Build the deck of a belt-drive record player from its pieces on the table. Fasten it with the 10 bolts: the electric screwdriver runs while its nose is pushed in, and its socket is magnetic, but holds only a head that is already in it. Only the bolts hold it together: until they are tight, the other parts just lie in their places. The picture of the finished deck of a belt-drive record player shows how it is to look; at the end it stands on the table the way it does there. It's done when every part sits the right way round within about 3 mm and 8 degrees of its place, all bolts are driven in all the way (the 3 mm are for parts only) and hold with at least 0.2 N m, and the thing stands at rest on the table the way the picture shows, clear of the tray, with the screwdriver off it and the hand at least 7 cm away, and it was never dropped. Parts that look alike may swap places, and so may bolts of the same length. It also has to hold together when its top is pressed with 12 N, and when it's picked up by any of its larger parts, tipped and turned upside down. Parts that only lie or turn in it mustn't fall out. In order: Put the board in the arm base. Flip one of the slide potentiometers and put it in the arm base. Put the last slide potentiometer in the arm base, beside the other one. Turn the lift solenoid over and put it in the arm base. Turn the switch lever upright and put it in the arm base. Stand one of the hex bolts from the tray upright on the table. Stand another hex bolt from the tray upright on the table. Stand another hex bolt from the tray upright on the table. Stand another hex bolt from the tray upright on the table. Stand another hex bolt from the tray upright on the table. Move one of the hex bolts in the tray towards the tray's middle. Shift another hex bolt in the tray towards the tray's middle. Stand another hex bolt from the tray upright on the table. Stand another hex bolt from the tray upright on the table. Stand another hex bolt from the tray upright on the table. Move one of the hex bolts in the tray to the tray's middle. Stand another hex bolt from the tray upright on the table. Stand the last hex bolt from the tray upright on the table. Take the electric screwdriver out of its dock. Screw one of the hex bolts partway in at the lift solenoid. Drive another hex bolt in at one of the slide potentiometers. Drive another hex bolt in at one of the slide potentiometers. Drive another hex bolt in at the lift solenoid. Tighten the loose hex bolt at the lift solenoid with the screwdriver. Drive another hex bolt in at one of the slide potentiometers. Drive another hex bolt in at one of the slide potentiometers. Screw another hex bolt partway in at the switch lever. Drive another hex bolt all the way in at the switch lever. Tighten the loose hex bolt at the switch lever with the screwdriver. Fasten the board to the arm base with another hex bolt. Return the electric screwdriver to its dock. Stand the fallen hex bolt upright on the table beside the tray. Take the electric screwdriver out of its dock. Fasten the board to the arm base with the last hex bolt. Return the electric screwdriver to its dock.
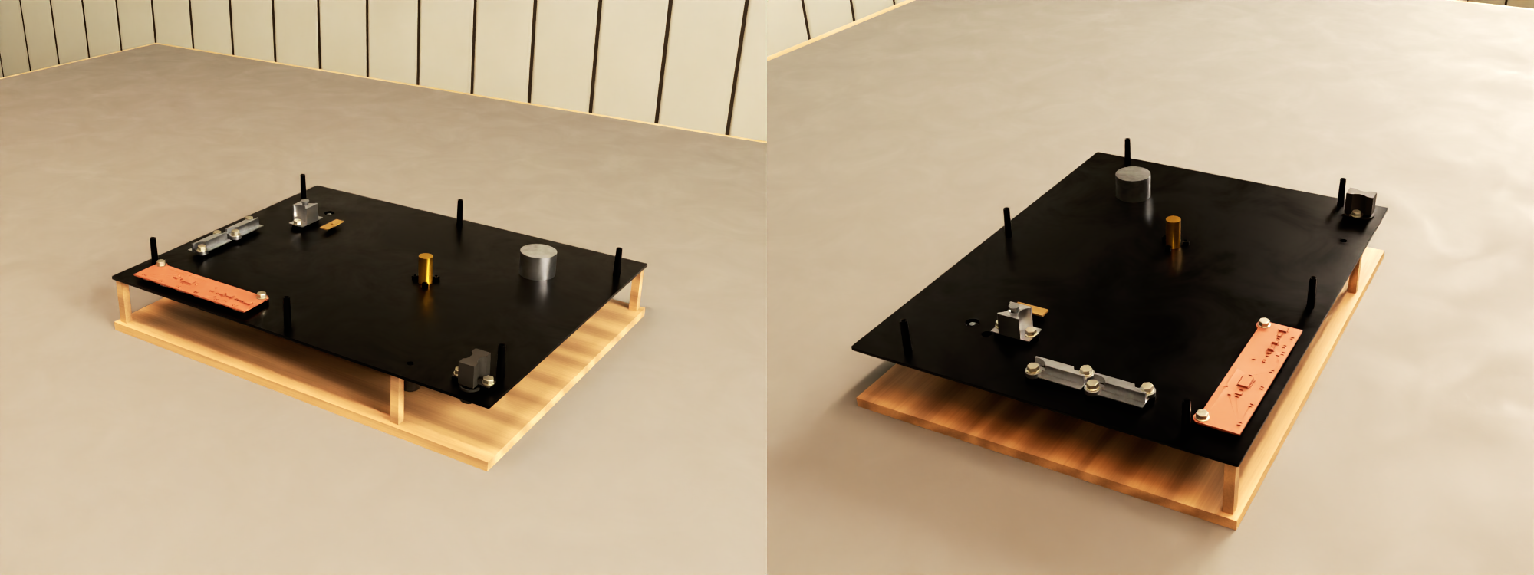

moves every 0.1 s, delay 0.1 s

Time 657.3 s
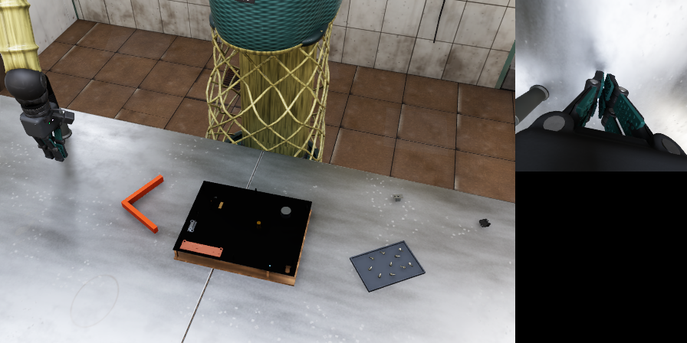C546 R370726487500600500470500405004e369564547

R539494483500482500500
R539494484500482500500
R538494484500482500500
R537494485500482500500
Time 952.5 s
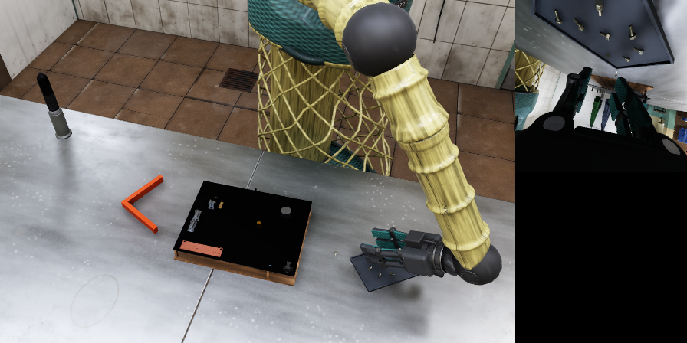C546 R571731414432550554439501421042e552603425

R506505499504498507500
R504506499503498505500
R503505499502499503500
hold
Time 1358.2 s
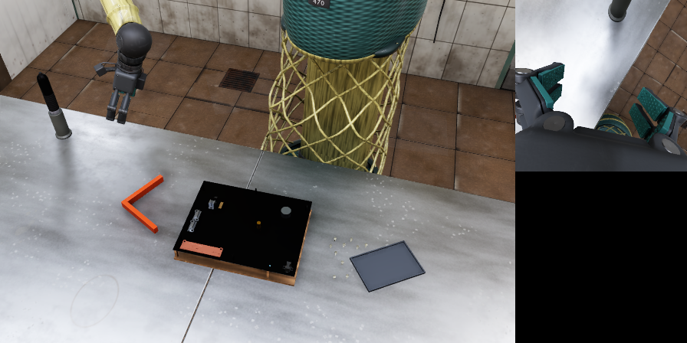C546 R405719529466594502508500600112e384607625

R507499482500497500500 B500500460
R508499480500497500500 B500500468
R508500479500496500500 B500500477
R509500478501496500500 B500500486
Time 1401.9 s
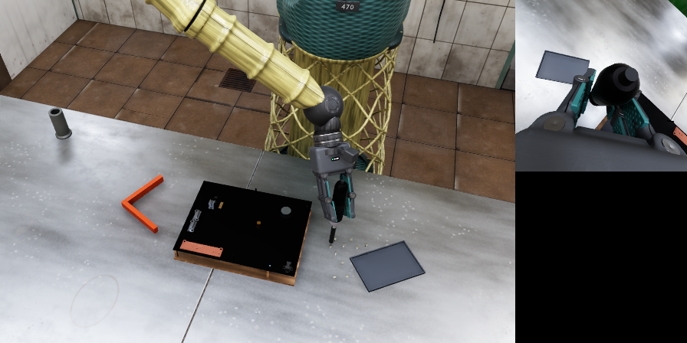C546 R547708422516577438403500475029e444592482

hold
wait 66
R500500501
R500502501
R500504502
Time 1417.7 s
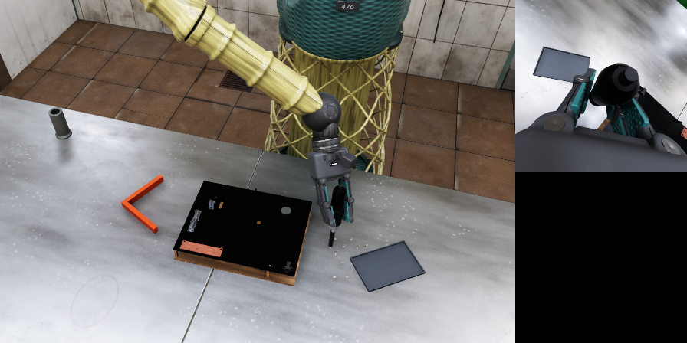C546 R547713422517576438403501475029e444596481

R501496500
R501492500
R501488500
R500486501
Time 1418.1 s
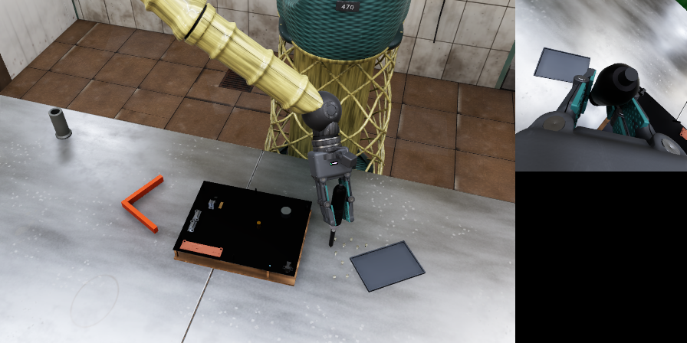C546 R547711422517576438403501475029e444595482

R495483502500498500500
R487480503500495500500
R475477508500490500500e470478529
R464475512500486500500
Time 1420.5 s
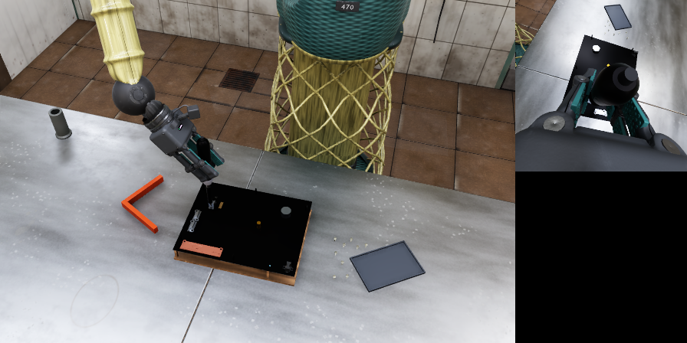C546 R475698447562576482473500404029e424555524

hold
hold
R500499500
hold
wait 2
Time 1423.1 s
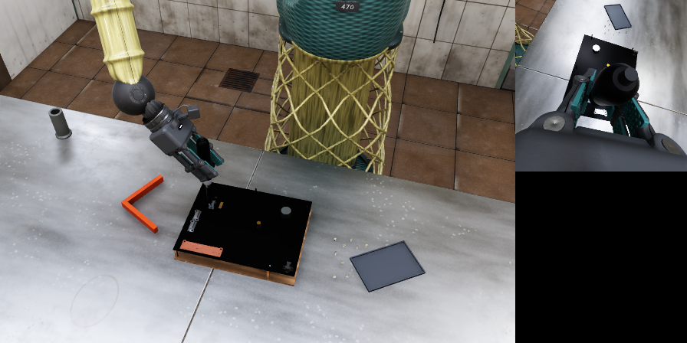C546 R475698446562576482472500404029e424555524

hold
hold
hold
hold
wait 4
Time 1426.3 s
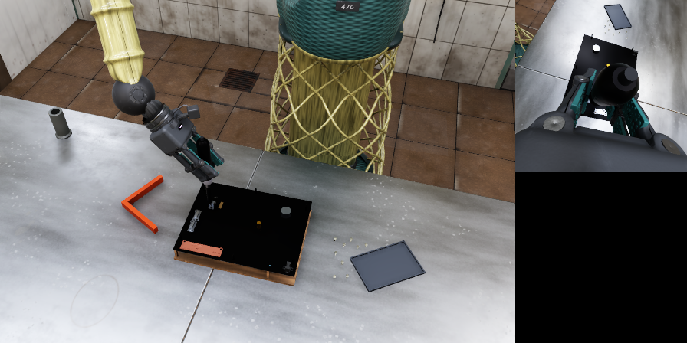C546 R475698446562576482472500404029e424555524

hold
hold
hold
hold
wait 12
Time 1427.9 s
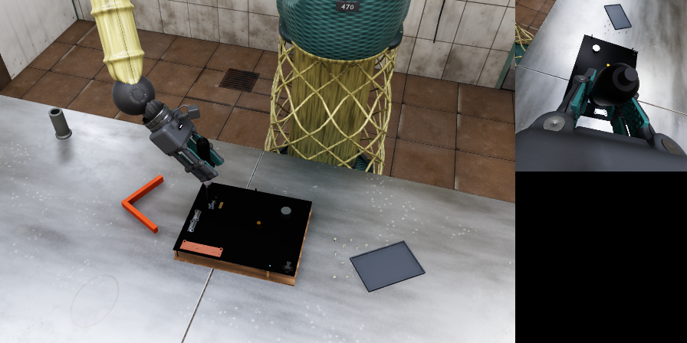C546 R475698446562576482472500404029e424555524

hold
hold
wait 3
R500501500
R500503500e503501495
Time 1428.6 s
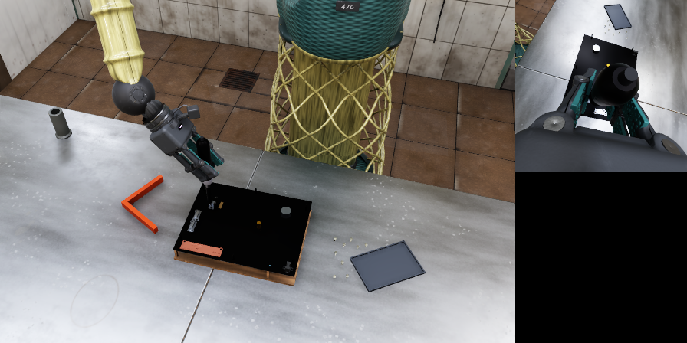C546 R475698446562576482472500404029e424555524

R500504500
R501504500
R501503500
R500502501
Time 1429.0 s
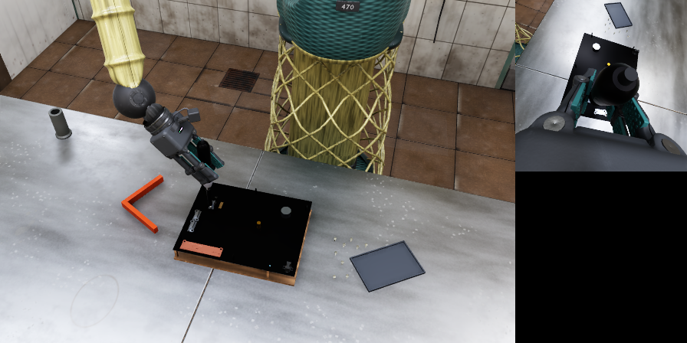C546 R475700446562576482473500404029e424556522

R500501501
R501501502
hold
R501500501
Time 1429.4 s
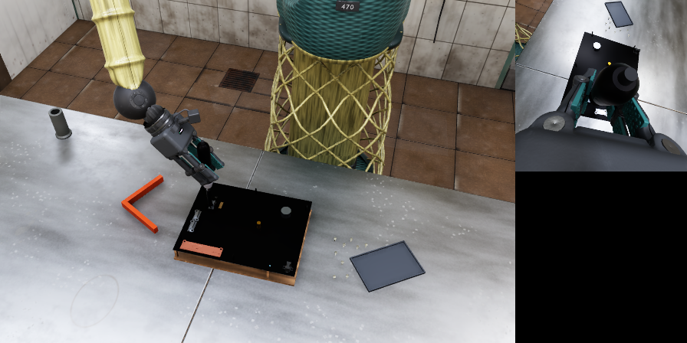C546 R475701447562576482472500404029e424557522

R501501500
hold
R500498500
hold
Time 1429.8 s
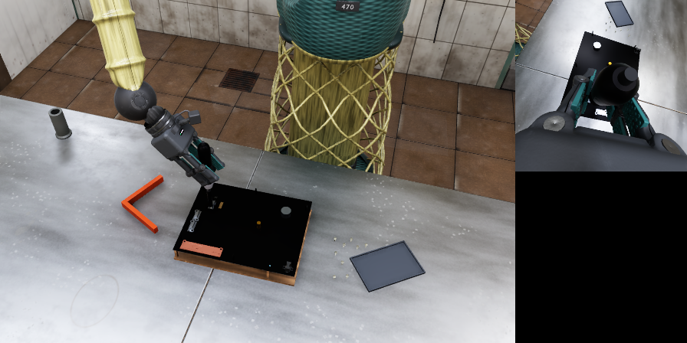C546 R475702447562576482472500404029e424557522

hold
hold
hold
hold
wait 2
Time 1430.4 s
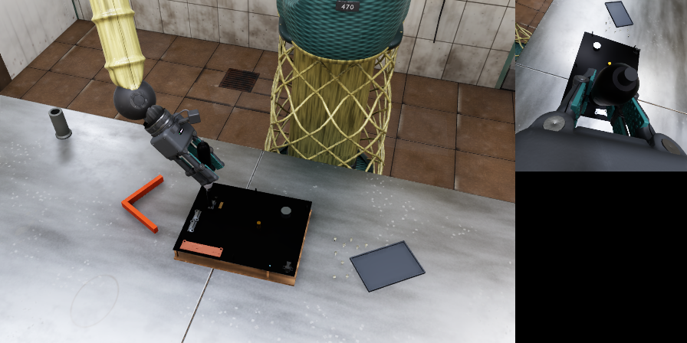C546 R475701447562576482472500404029e424557522

R501500500
hold
hold
hold
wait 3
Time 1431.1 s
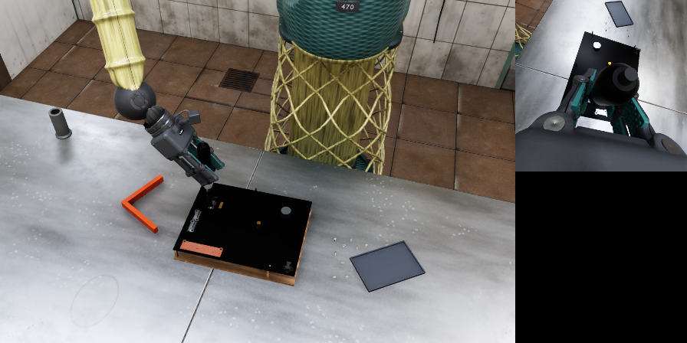C546 R475702447562576482472500404029e424557522

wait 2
R500500501
R500501500
R500501500
R500501500
hold
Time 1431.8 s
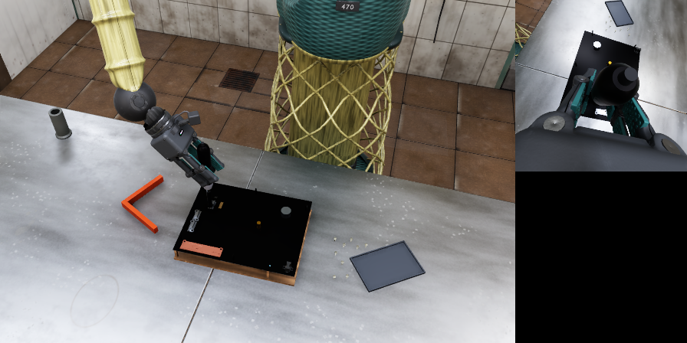C546 R475702447562576482472500404029e423558521

R501500500
R501501500
hold
R500499500
hold
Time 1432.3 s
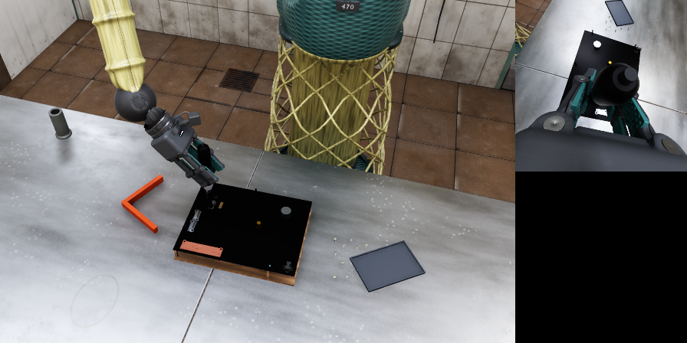C546 R475703447562576482472500404029e423558521

hold
hold
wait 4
R501500501
hold
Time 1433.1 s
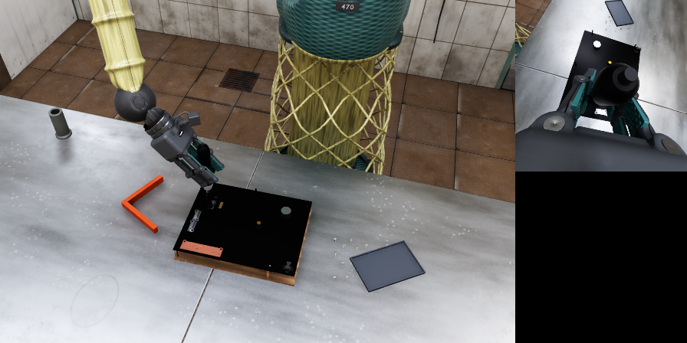C546 R475703447562576482472500404029e423558521

hold
R500500500
hold
hold
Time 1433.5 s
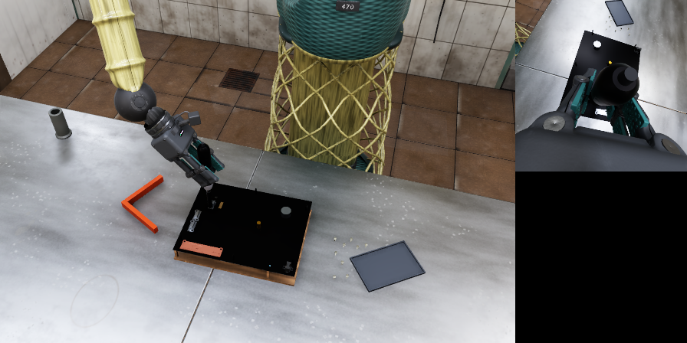C546 R475703447562576482472500404029e423558522

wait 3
R501500500
R502500501
R501500501
R500501501
R499500500
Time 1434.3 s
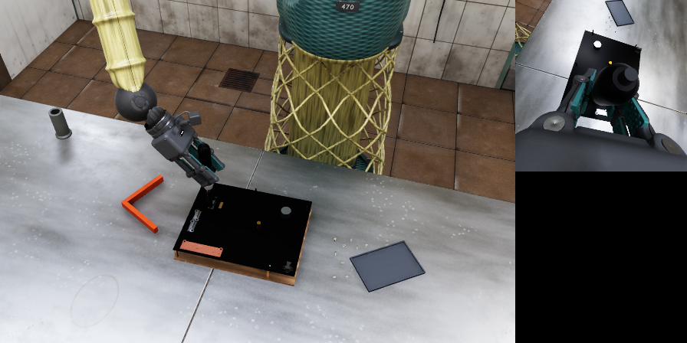C546 R475703447562576482472500404029e423558522

R499500500
hold
R500500499
R501500498
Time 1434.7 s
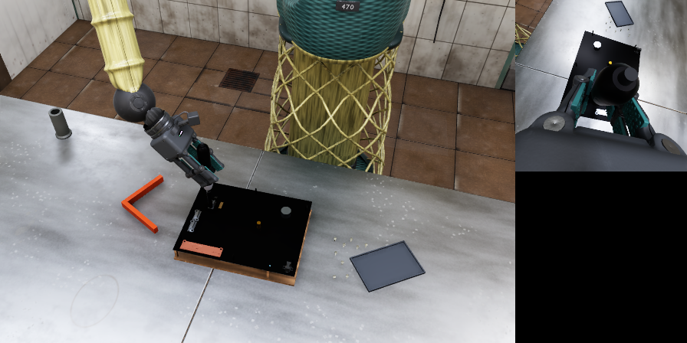C546 R475703447563576482473501404029e422559522

hold
R502500500
hold
R501500501
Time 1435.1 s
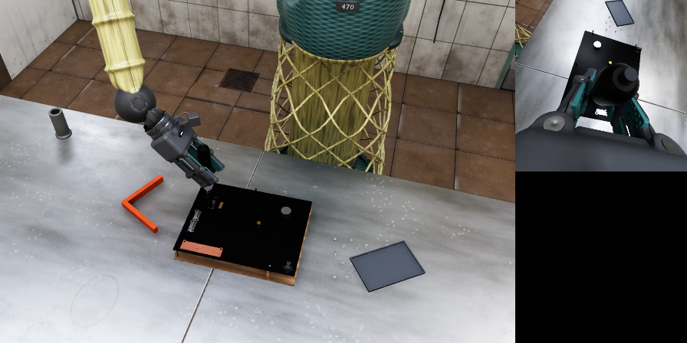C546 R475703447562576483473501404029e423558521

R501500501
R500500501
hold
R500501500
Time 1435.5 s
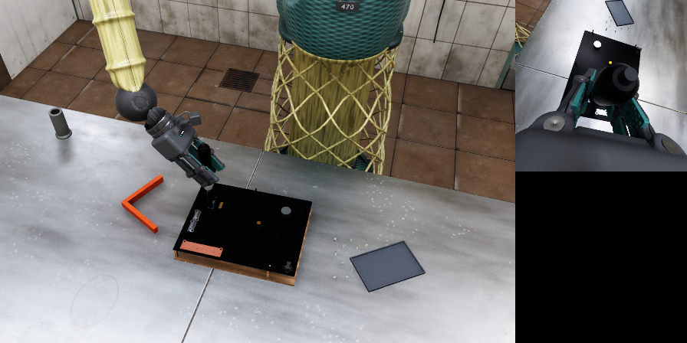C546 R475703447562576482472500404029e423558522

hold
R500502500
R501504500
hold
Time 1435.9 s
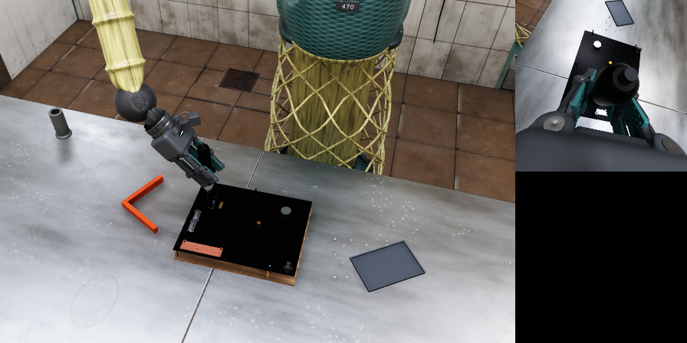C546 R475703447563576482472500404029e422559522

hold
R500502500
hold
hold
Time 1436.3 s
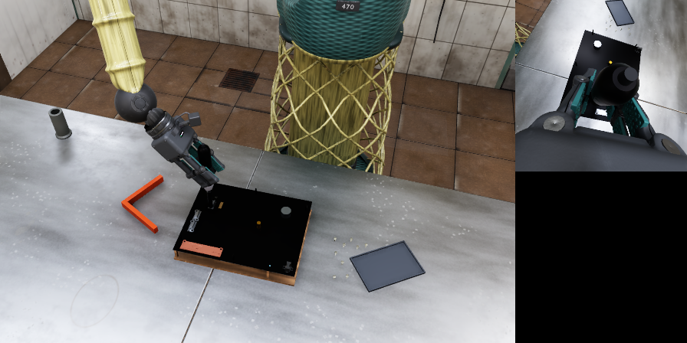C546 R475703447563576482473500404029e422559521

hold
R501502500
hold
hold
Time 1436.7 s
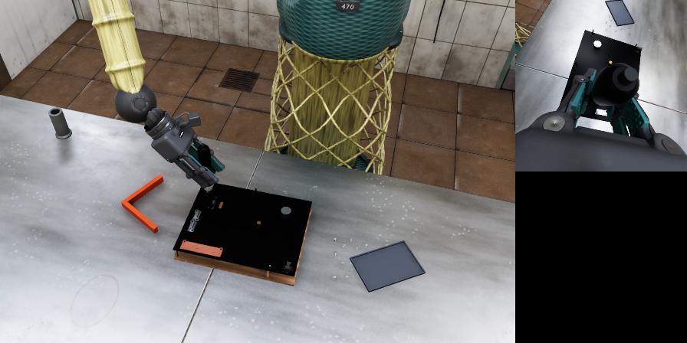C546 R475704447562576482473500404029e422559521

hold
hold
hold
hold
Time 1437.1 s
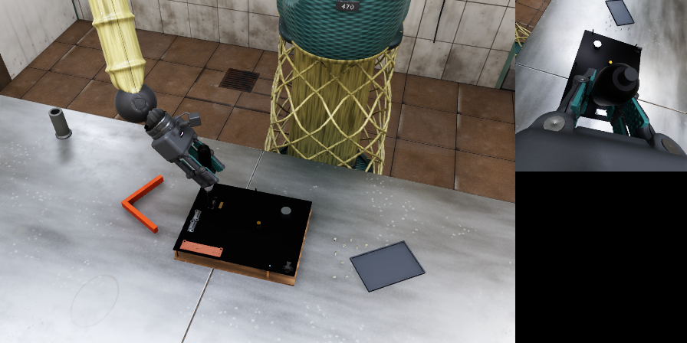C546 R475704447562576482473500404029e422559521

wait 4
R500501500
R500500499501500500500
R500499497503500500500
R499499494505500499500
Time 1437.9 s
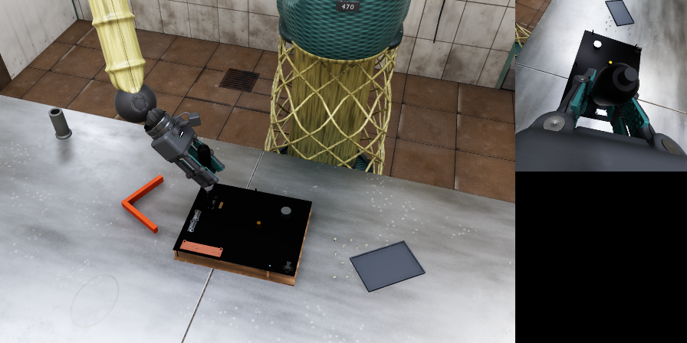C546 R475703447563576483473501404029e423559521

R498499492508500499500
R498500490510500498500
R498500488511500498500
R498501488511500498500
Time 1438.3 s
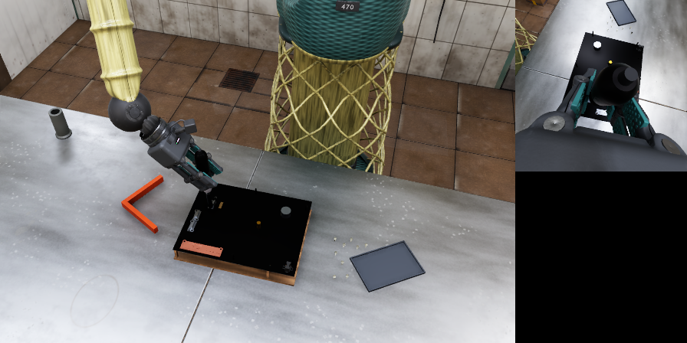C546 R474703443565576491473512405029e429559514

R498501488511500498500e521506474
R498501489510500498500
R498500491508500499500
R499497495504501499500
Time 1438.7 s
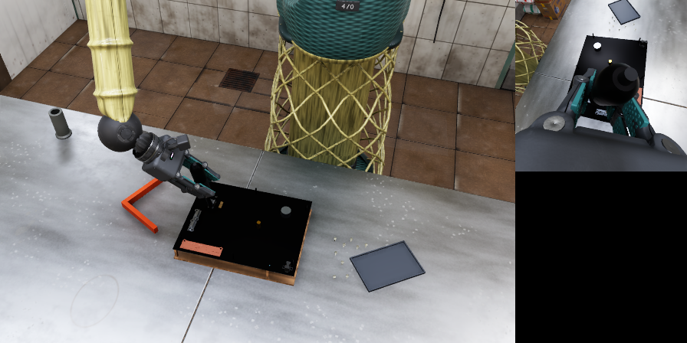C546 R473704438568573504474529408029e437562503

R500495499
R501494501
hold
hold
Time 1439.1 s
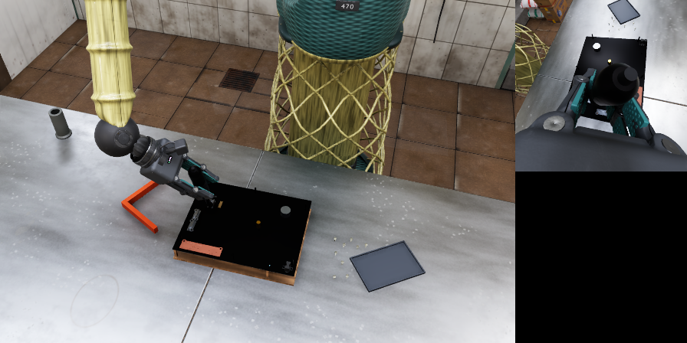C546 R472704437568573506473532409029e438562502

hold
hold
hold
hold
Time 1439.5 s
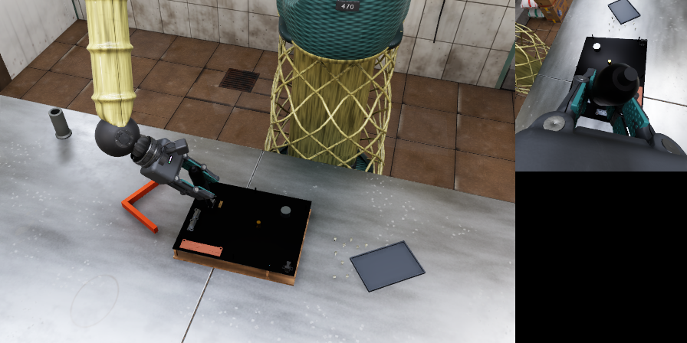C546 R473704437568573506474532409029e439562502

hold
R500499500
R500501499
R500502497503500499500
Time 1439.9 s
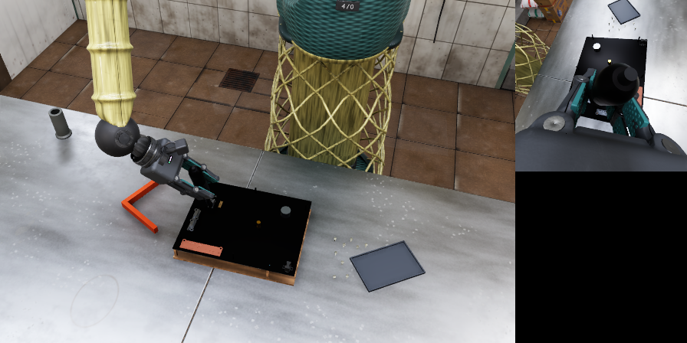C546 R472704437568573506474532409029e439562502

R500501494506500498500
R500501492508500498500
R500503492508500498500
R500501495505500498500
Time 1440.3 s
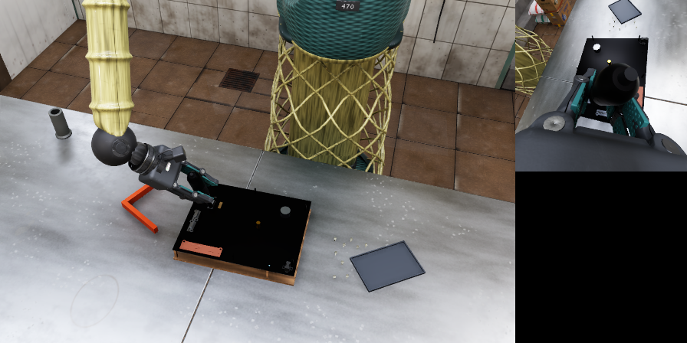C546 R472705435570571512474539412029e441566497

R500497499502500499500
R500495501
Re504498499
hold
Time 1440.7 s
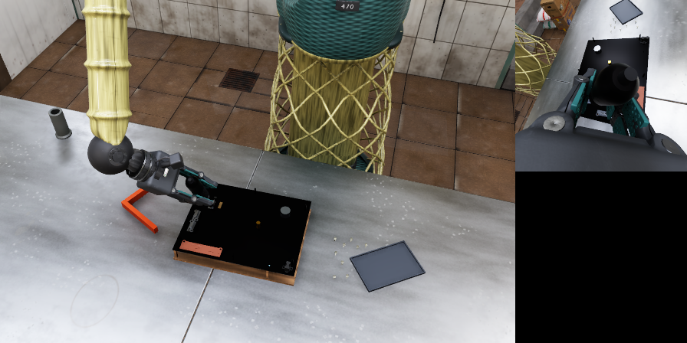C546 R472705433571569515475544414029e442567495

hold
hold
hold
R500499500
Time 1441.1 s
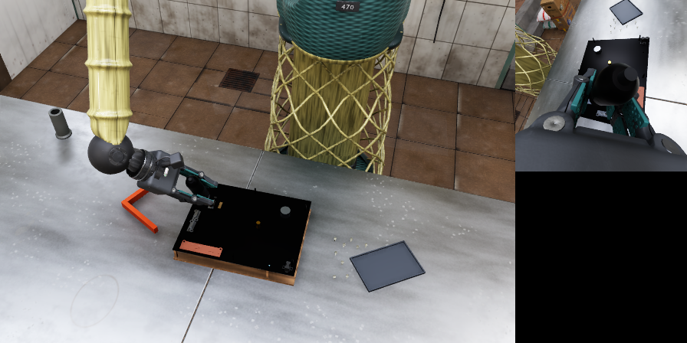C546 R472704433571569515475544414029e443567495

hold
hold
hold
hold
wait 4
